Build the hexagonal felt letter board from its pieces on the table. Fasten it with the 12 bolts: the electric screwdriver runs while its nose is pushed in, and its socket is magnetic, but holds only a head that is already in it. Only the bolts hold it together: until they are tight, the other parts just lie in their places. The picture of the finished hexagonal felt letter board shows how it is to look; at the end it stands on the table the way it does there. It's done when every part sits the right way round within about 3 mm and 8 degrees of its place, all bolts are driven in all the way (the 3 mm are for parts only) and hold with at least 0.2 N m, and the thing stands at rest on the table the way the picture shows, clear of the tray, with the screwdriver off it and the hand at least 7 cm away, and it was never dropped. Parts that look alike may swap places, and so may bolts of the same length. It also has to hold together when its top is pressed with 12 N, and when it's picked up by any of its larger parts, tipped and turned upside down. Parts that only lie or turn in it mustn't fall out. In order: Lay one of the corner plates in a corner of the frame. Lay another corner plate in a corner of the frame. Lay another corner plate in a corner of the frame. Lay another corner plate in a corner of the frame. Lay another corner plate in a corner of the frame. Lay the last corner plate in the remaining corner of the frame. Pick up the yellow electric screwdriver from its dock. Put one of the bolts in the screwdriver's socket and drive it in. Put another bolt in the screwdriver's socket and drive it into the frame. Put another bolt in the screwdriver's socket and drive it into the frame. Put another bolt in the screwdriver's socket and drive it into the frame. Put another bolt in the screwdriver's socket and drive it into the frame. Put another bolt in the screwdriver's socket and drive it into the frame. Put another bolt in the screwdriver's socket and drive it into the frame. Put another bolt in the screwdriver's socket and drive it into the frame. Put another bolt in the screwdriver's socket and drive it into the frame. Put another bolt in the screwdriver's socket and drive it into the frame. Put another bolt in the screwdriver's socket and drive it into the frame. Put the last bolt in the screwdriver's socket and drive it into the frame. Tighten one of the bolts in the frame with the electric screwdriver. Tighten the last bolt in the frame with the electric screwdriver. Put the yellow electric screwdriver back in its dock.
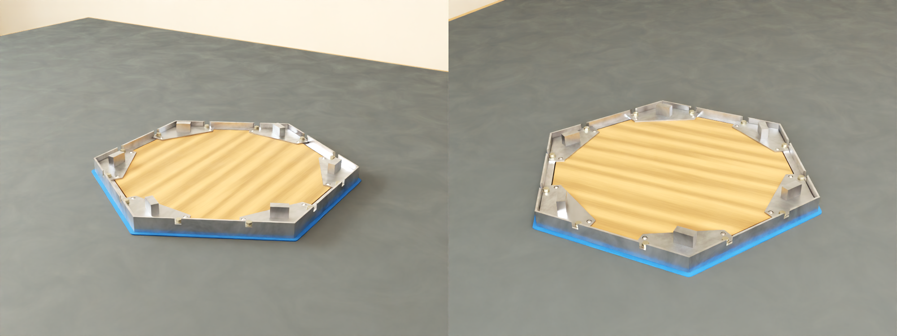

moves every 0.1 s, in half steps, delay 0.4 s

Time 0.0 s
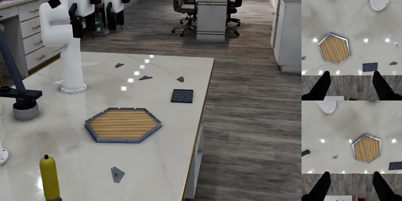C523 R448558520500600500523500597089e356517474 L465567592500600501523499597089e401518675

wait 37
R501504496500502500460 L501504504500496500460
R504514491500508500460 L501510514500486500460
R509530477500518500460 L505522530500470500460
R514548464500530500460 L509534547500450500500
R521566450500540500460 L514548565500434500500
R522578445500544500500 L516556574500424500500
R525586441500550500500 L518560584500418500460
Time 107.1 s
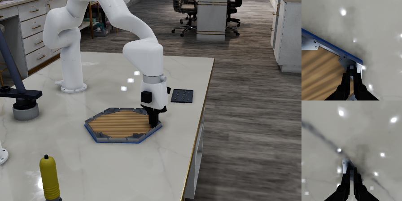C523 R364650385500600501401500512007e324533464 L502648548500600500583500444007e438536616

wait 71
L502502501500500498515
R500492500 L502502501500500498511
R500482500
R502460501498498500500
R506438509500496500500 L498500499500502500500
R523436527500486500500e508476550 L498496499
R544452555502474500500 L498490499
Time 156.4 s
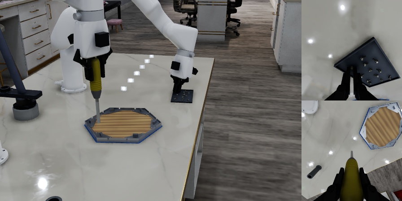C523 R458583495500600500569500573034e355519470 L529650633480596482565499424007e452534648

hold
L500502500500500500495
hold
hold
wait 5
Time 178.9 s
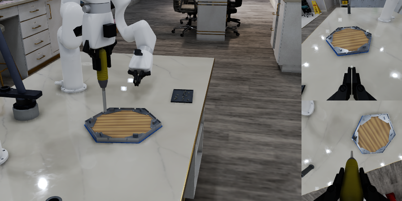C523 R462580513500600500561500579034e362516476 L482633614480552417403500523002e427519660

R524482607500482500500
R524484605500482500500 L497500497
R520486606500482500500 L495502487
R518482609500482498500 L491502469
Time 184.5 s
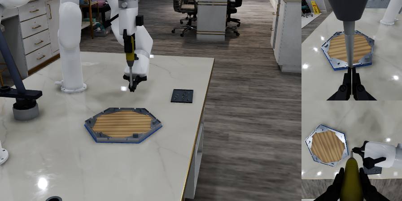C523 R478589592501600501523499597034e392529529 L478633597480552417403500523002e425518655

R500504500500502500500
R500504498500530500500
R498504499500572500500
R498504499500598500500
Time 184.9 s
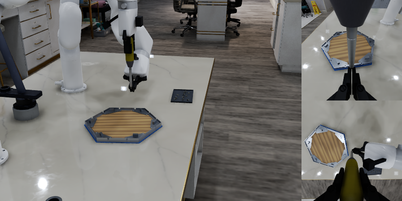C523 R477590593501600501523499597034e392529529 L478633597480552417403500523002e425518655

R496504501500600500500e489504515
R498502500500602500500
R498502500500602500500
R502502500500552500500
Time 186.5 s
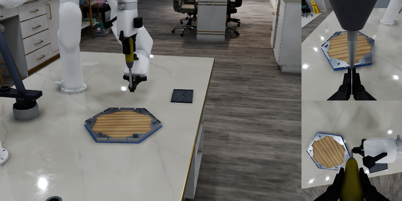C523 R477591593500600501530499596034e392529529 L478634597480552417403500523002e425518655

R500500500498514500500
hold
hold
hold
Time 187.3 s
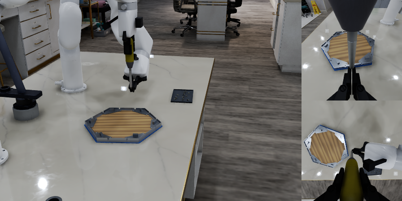C523 R477590593501600501523499597034e392529528 L478633597480552417403500523002e425518655

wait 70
R500500500498506500500
R500500500498524500500
R498502500500540500500
R498502500500546500500e492502510
R500502500500544500500
R500502502498536500500
R500502500500528500500
R500502500500514500500
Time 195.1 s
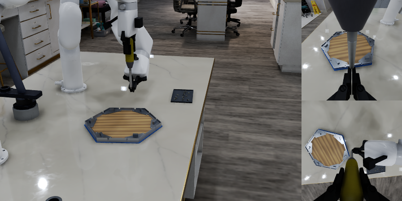C523 R477591593501600501542499591034e391529529 L478634597480552417403500523002e425518655

hold
hold
hold
hold
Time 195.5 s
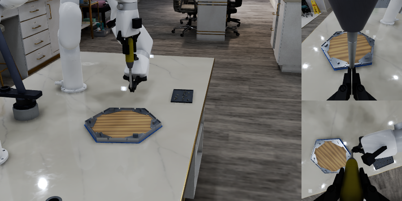C523 R477591593501600500562499578034e391530530 L478634597480552417403500523002e425518655

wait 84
L500498500500500500514
L500498500500500500506
hold
hold
hold
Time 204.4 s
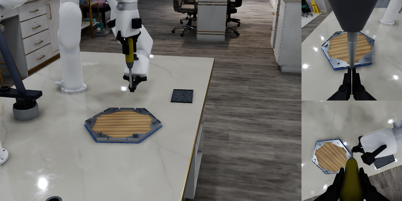C523 R477591593501600500563499577034e391530530 L478634597480552417403500523002e425518655

hold
hold
hold
hold
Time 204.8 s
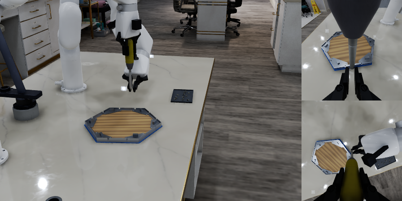C523 R477591593500600500563500577034e391530530 L478633597480552417403500523012e425518655

hold
hold
R500498500
hold
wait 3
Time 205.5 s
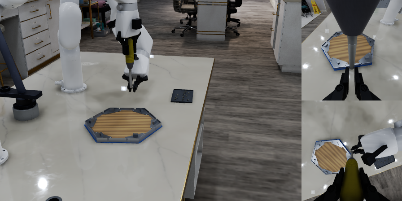C523 R477591593501600500563499577034e391530530 L478633597480552417403500523012e425518655

L502500508
L507502521
R498496492 L512502542
R497494480 L519502561502498501500
R502496467500492500500 L537500569519492510500
R512502458500482500500 L559500566536486522496
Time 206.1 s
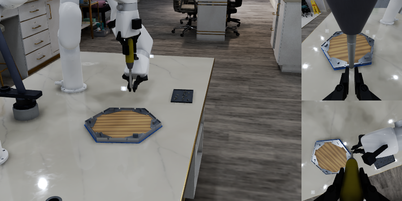C523 R477591593501600500563499577034e391530530 L478633598480552417403500523012e425518655

R527512458500468500500 L574498544552480528500
R540520461500456500500 L580500524563472532500
R547528464498450500500 L579496510567468529504
R551530465498450500500 L579494514570462526500
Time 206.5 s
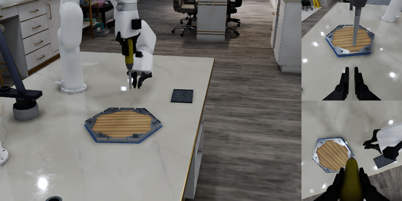C523 R478591587501600500558499581034e390527527 L486634612481561423402490517012e426518657

R548528468500452500500 L582496515571460520500
R546530468500454500500 L584500515570458516500
R533534475500466500500e518514506 L582500515568458510514
R520538483500478500500 L581498513567458506500
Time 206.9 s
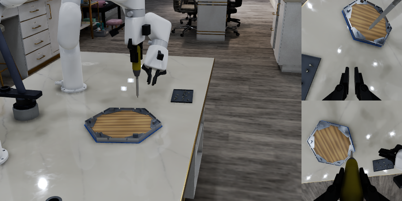C523 R487597579500600500527500596034e395529526 L503633617478586453407467483008e430520655

R508532492500488500500 L571508505562460501496
R503520495 L560524502555466497500
R500508500 L543538498538478497500
L524544496520488497500
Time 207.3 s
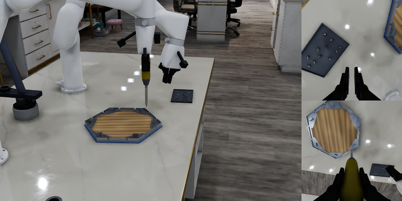C523 R494605574500600500500500600034e400532527 L521633620478597493422478441021e441526649

R500498500 L511538502510496498500
L503524497
L501510496
L498504500500500500500
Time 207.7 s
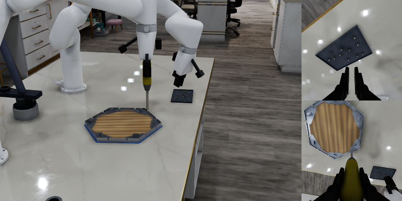C523 R495607573500600500499500600034e400533527 L530640621478596516435498424004e452535641

L498502500
hold
hold
hold
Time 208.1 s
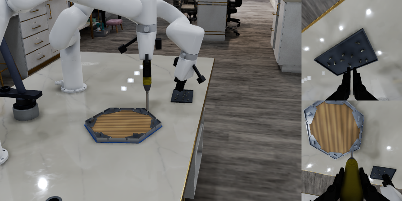C523 R495608573500600500499500600034e400533527 L531643621479596518435500424005e453536641

hold
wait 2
R500498500500498500500
hold
hold
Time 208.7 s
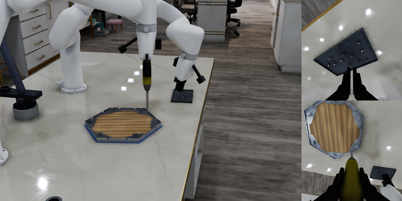C523 R495608573500600500499500600034e400533527 L531644621479596518435499424005e453536641

hold
hold
hold
hold
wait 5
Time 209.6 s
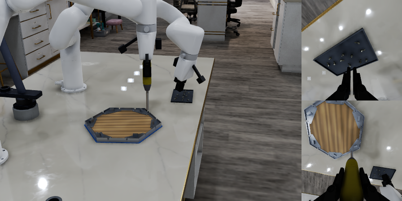C523 R495608573500600500498500600034e400533527 L531644621479596518435499424005e453536641

hold
hold
hold
hold
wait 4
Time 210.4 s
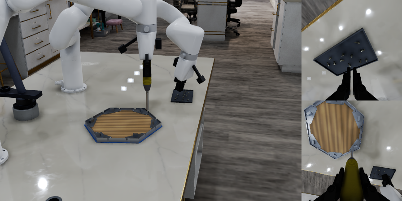C523 R495608573500600500498500600034e400533527 L531644621479596518435499424005e453536641

hold
hold
hold
hold
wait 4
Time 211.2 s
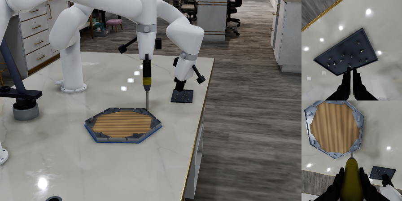C523 R495608573500600500498500600034e400533527 L531644621479596518435499424005e453536641

hold
hold
hold
hold
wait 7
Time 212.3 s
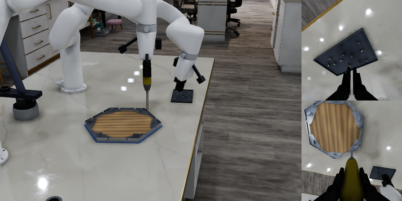C523 R495608573500600500498500600034e400533527 L531644621479596518435499424005e453536641

hold
hold
hold
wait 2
L501502498
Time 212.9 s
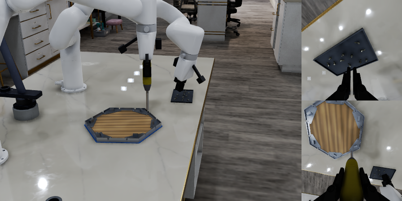C523 R495608573500600500498500600034e400533527 L531644621479596518435499424005e453536641

R502502500 L503510497500502500500
R502504500 L505518495500506500500
R502508500 L507522494500510500500
R500506502 L509520494500510500500
R500506500 L505518497
R500504500 L502516500500502500500
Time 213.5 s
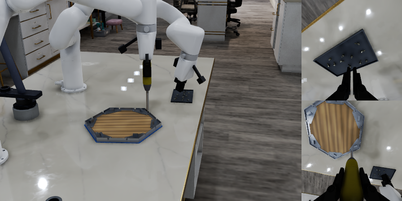C523 R495608573500600500498500600034e400533527 L531644620479596518434499425005e454537640

L504510499
R500500502 L502508500
R500502502
hold
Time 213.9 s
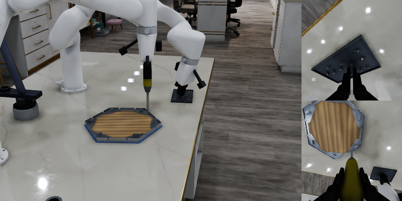C523 R495610573500600500498500600034e401533527 L532649619480596519430499429005e456540639

R500500500
hold
hold
hold
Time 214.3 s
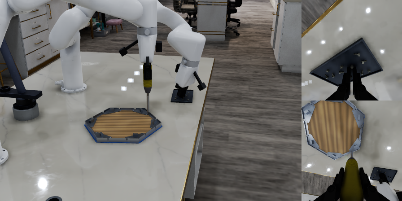C523 R495610573500600500498500600034e401533527 L533650619480596519430499429005e457540639

hold
R500498500 L500500500500500500495
R500500500 L500496500
R500502500 L500500500
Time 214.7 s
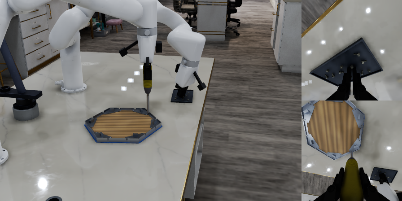C523 R495611573500600500498500600034e401534527 L533650619480596519430499429005e457540639

R500502500
R500504500
L500496500
L500500500
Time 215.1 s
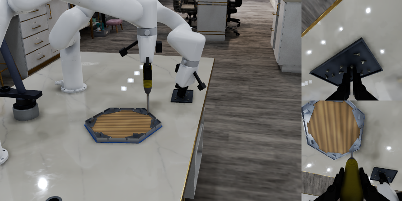C523 R495611573500600500498500600034e401533527 L533650619480596519430499429005e456540639

L500502500
hold
hold
hold
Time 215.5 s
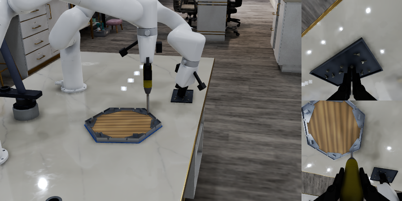C523 R495611573499600500498500600034e401534527 L533650619480596519430499429002e456540639

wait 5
L500494500
R500506498 L502484501
R500508498 L502460500
R500512498 L498438500496502501500
R500512500 L478432495480512501500
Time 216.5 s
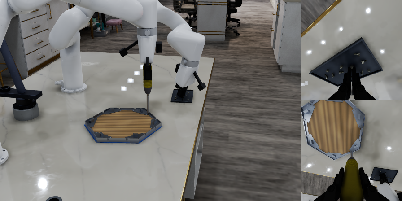C523 R495611573500600500498500600034e401534527 L533650619480596519430499429002e456540639

L448444490458526504500
L425466487441536504500
L416484485432542500500
L411500491431542496500
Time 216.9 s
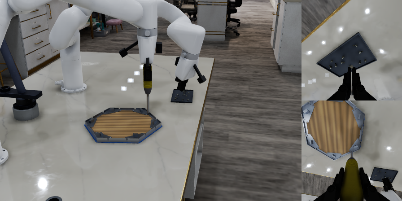C523 R495611573499600500498500600034e401534527 L532640619481597517428498430002e454537640

L409500491428542491500
R500510498 L413498490428540484500
R498510499 L410498493429538480500
L414496492430534476500
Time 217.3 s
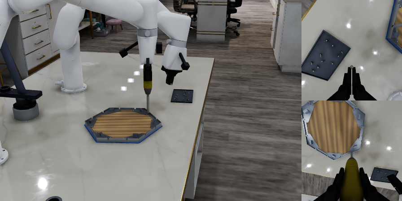C523 R495612573499600500498500600034e401534527 L516634617479596481413473459002e440525650

R498510500 L421496490434528475500
L432500490443522477500
L445502493454516478500
L460502495468512485500
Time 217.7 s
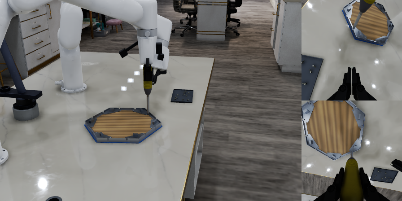C523 R495612573500600500498500600034e401534527 L496633615480576438403477504002e427519657

R500512498 L475500498481506490500
L487498499491504496500
R500510500 L496500501496502499500
L500500500
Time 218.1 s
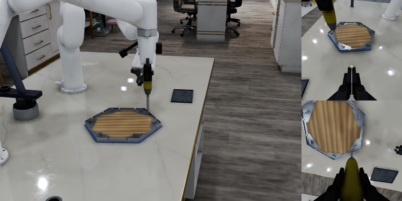C523 R495612573500600500498500600034e401534527 L484633614481557420402496520002e426519659

hold
hold
R500510498
hold
